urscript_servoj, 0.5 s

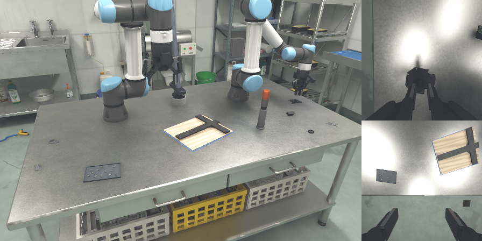R joints 2 5 81 86 90 1, 586 -272 375, 0 0 -100, 0 100 0, 85. L joints -81 -3 136 130 85 -77, 265 740 75, 7 -8 -99, 7 -99 8, 21. Camera 1451 -522 700, -82 31 -48, 35 94 0
servoj([0.0265, 0.0915, 1.4050, 1.4975, 1.5691, 0.0261]) # right
rq_move(1) # right
servoj([-1.4187, -0.0507, 2.3779, 2.2661, 1.4830, -1.3511]) # left
rq_move(191) # left

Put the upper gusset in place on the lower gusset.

servoj([0.0270, 0.0919, 1.4044, 1.4970, 1.5699, 0.0266]) # right
servoj([-1.4467, -0.0287, 2.3842, 2.2788, 1.4776, -1.5580]) # left
rq_move(203) # left
